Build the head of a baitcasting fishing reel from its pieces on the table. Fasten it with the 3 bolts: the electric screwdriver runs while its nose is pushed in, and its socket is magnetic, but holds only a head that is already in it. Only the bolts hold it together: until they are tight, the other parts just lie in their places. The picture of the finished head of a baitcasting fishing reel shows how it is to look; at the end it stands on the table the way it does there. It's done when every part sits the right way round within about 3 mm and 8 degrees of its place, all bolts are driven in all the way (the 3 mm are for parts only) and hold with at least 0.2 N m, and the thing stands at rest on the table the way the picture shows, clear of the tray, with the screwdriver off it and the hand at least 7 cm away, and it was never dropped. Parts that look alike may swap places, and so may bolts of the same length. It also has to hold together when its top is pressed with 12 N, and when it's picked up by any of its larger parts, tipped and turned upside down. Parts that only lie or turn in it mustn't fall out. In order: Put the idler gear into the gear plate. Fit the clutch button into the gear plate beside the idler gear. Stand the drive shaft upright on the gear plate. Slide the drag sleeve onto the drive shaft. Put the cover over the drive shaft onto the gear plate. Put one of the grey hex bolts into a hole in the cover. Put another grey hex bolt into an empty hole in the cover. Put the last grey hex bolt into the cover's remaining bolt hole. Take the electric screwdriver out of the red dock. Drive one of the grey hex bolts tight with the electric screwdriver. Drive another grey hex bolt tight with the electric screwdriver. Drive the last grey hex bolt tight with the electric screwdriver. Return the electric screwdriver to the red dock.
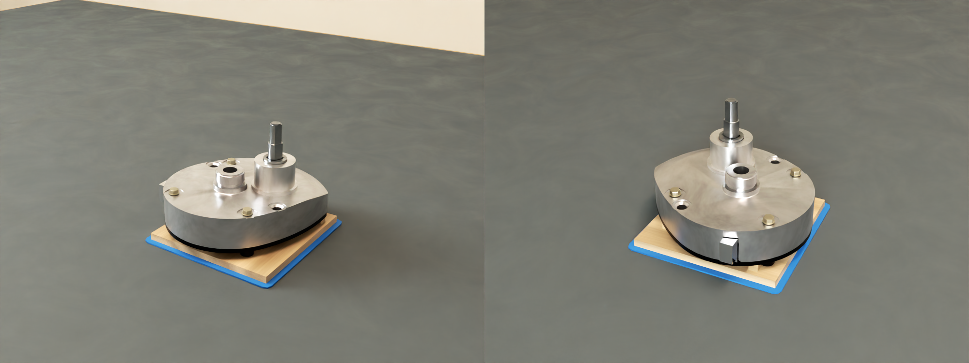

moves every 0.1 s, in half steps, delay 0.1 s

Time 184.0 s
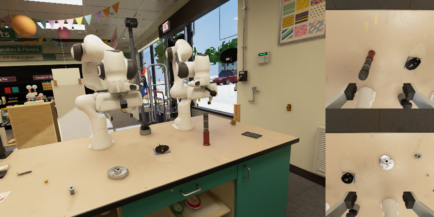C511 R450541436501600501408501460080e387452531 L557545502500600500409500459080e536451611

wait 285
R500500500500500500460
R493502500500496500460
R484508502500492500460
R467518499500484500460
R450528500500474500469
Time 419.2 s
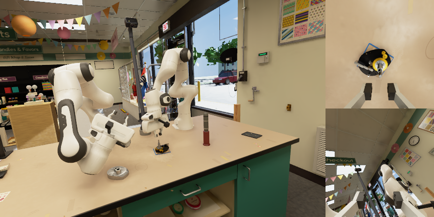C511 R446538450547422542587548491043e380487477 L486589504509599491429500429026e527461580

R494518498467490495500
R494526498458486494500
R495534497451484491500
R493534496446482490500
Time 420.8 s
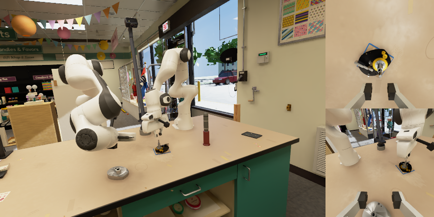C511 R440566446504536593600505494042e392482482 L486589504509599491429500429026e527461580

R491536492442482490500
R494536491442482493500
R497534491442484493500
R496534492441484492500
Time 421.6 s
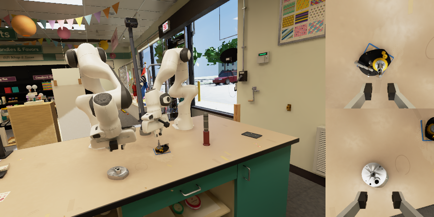C511 R437582442496593537598496520042e391461506 L486589504509599491429500429026e527461580

R496526495455488492500
R498518496467492495500
R498512496478496497500
hold
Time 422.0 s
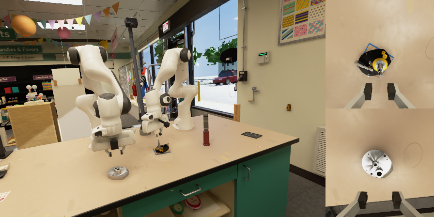C511 R437587440499600504595500531042e391458512 L486589504509599491429500429026e527461580

hold
hold
R499502502500500500500
hold
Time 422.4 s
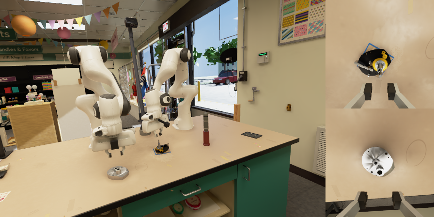C511 R436588440500600501595500531042e391458513 L486589504509599491429500429026e527461580

hold
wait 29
R500506500
R500514500500498500500
R500528500
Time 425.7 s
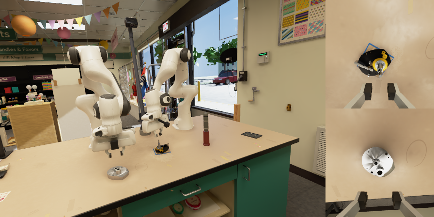C511 R436589440499600501595500531042e391459511 L486589504509599491429500429026e527461580

R500540500500496500500
R500548500500496500500
R500548500498494499500
R500542500
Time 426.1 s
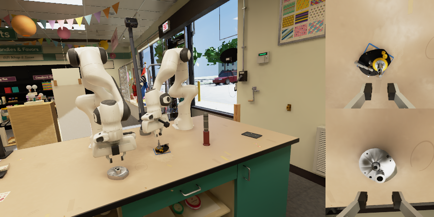C511 R436596440499600501594500533042e392462506 L486589504509599491429500429026e527461580

R498530499
R499518497500498500500
hold
hold
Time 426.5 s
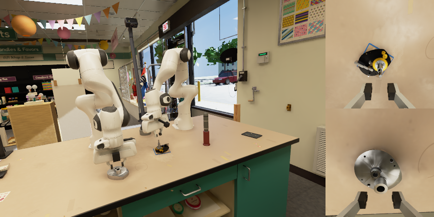C511 R436603440499600501593500536042e394465501 L486589504509599491429500429026e527461580

hold
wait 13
R502506501
R502514501
R502520501499500502500
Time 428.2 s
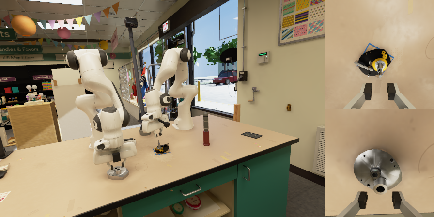C511 R436604440499600501593500536042e394466500 L486589504509599491429500429026e527461580

R502520501
R502518501
R498516499
R501510498
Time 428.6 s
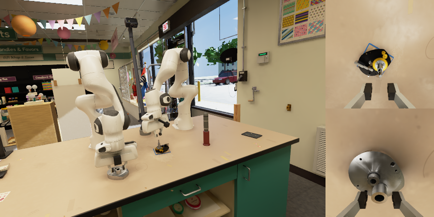C511 R437608440499600500593501536042e396468498 L486589504509599491429500429026e527461580

hold
hold
R499500502
R499500502500500500460
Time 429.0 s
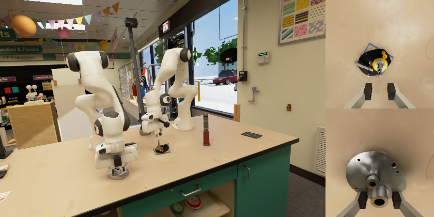C511 R437609440499600500593501536042e396469497 L486589504509599491429500429026e527461580

R500500500500500500460
R500500500500500500460
R500500500500500500470
hold
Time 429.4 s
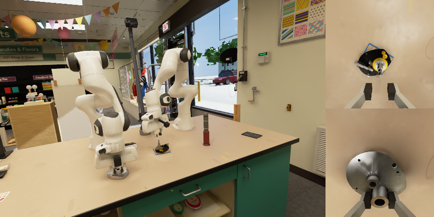C511 R437609440499600500593501536027e396469497 L486589504509599491429500429026e527461580

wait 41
R500490500 L508494503
R500478500 L518486505
R500456500 L532474509502500501500
R499440502500502500500 L545464518503500502500
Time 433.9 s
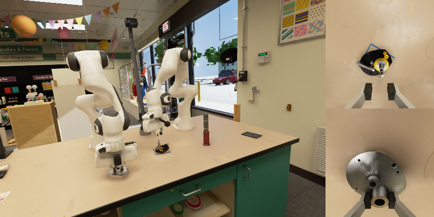C511 R437607440499600500593501536027e395467499 L488588504509599491429500429026e528460582

R507428507500506500500 L561452524503500502500
R515428517501514498500 L573446532505500503500
R527438535500524500500 L578442535505500503500
R539454550502532501500 L577440540505500503500
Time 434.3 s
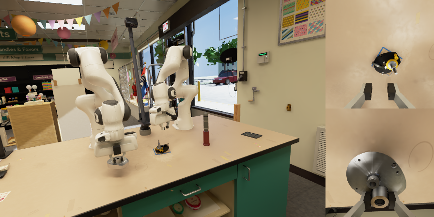C511 R439592443500600500596500528027e392459512 L502577510506600493429500430026e535453600

R552472566502538501500 L580440539505500503500
R558482572500546500500 L584440537505498503500
R560488576500548500500 L583442534506498502500
R560488576500548500500 L581442533506500502500
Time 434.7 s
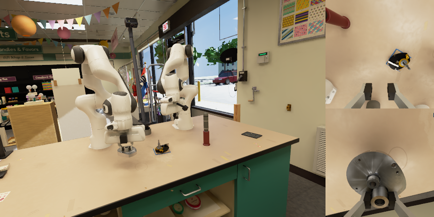C511 R450586457499600500600501497027e394456521 L519564519503600495429499430026e540450620

R560486576503548499500 L583442531505500503500e525508577
R560486576501548498500 L584442530
R563486578500548500500 L576448527504498501500
R564486581500548500500 L563454525506500502500
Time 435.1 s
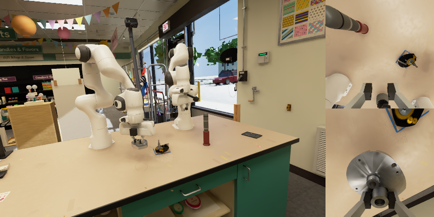C511 R461584472499600500594501465027e395454527 L534554524501600497429499430026e544452633

R564482581501548498500 L544466520
R562482580501548498500 L529476514
R558482575503546499500 L514488507
R555484568503544499500
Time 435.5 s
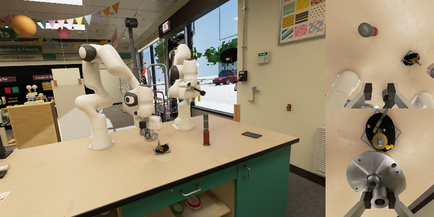C511 R476580492499600501571501430027e397454533 L544546529499600500429499430026e544454642

R547496553501536498500 L502500501
R534512542500526500500
R520524523500516500500
R511530512501508498500
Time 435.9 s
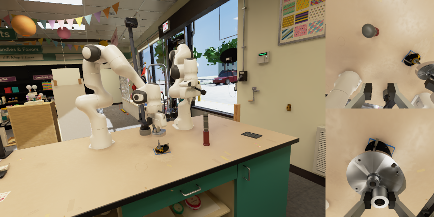C511 R484580502499600501553502415027e400455533 L545546529500600500429500430026e544454642

R503528502
R500518500
R501508498500500500500
hold
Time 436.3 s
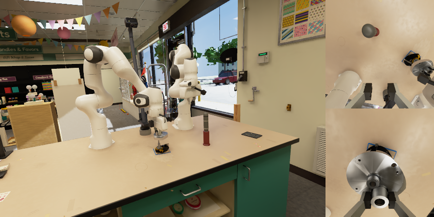C511 R485586503499600501550502413027e404457529 L545546529500600500429500430026e544454642

hold
hold
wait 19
R500502500501500498500
R500506500501500496500
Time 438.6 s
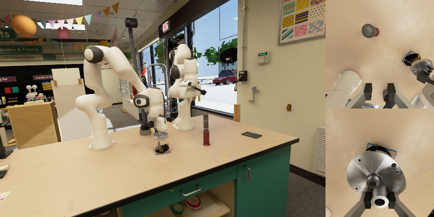C511 R485586503499600501550502413027e404457528 L545546529500600500429500430026e544454642

R499518502502500494500
R498528503
R499538502501500498500
R503540499
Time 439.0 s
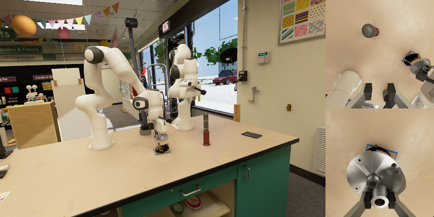C511 R485591503502600502550501413027e407459525 L545546529500600500429500430026e544454642

R504536498
R503524499
R499512502
R498506499
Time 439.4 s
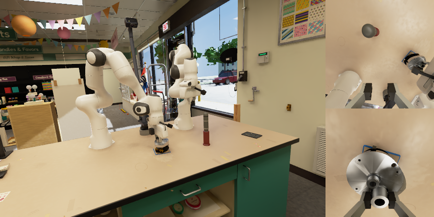C511 R486598503502600502550501413027e411462521 L545546529500600500429500430026e544454642

R498504499
R500504500
R500504500
hold
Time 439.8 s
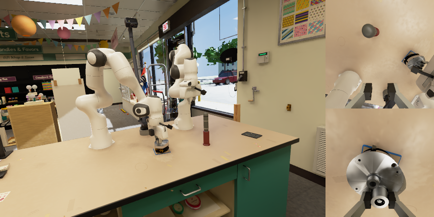C511 R485599503502600502550501413027e412462520 L545546529500600500429500430026e544454642

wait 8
R500498500
hold
hold
hold
hold
hold
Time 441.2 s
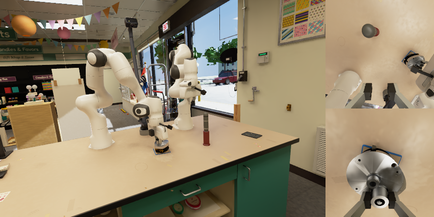C511 R485599503502600502550501413027e412462520 L545546529500600500429500430026e544454642

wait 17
R500504500
R502510501
R500514500501498498500
R500514500
R498510499
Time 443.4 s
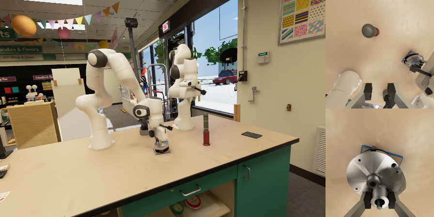C511 R485601503502600502550501414027e413463519 L545546529500600500429500430026e544454642

R500506500
R503502499
R502504501
hold
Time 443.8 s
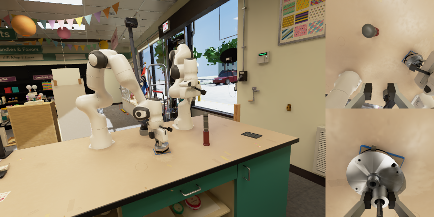C511 R485603503502600503551501414027e414465518 L545546529500600500429500430026e544454642

hold
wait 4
R500500500
R500502500
hold
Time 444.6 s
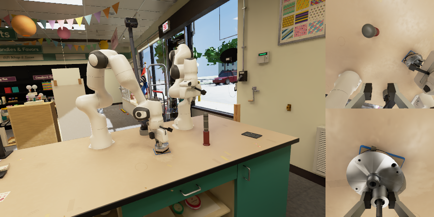C511 R485604503503600503551501414027e415465518 L545546529500600500429500430026e544454642

R503502499
R503502499
R500502500
R500504500
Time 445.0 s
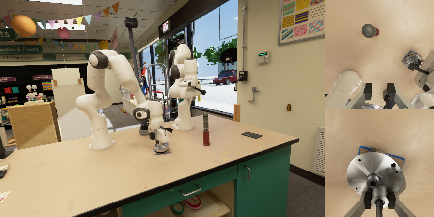C511 R486604503503600502551501414027e415465518 L545546529500600500429500430026e544454642

hold
hold
hold
hold
hold
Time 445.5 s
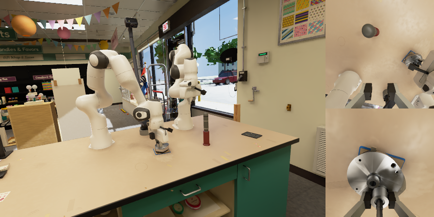C511 R486604503503600502551500414027e415465518 L545546529500600500429500430026e544454642

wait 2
R498502499500498500500
R497500498
R497500498500502500500
hold
R499502497
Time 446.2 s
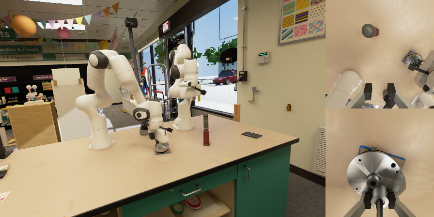C511 R485604503503600502551500414027e415465518 L545546529500600500429500430026e544454642

R501500498501500503500
R502500501502502501500
hold
R502500501500498500500
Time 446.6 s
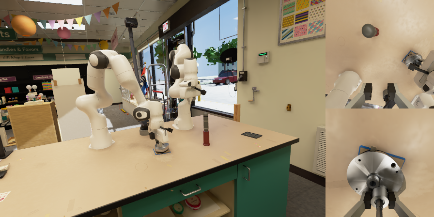C511 R486604503503600502550501413027e415465518 L545546529500600500429500430026e544454642

hold
R499500502500500500500
R497500501
R497500498
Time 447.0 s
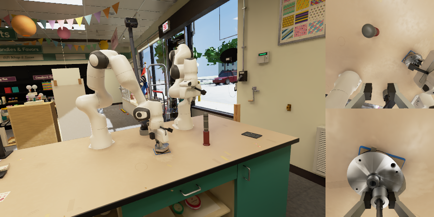C511 R486604503503600502550500414027e415465518 L545546529500600500429500430026e544454642

R497500498500498500500
R498502499500500500500
R501502498
hold
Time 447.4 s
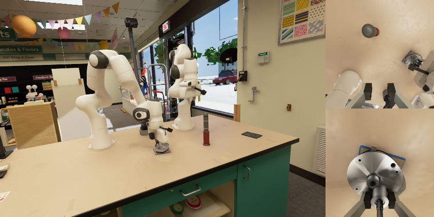C511 R485605503503600502551500414027e415465518 L545546529500600500429500430026e544454642

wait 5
R501500498
hold
R501500498502502501500
hold
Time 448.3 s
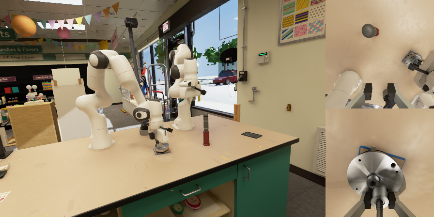C511 R486604503503600502550501414027e415465518 L545546529500600500429500430026e544454642

R500500500500498500500
hold
R498500499500502500500
hold
